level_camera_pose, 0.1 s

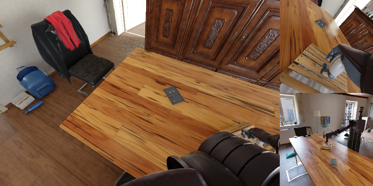R 532 638 182, -6 100 -2, -29 0 96, 6, tips 15 26 91, 15 53 91, 5 37 63, -8 33 55, -18 33 50. Base. Head -24 53. Camera 735, 0 80 60, 100 0 0
R633659295494600498471500596006t500500500i500500500m500500500r500500500l500500500 B500500500 E500500

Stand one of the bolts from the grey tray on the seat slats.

R633656293484599497478500598005r500500499
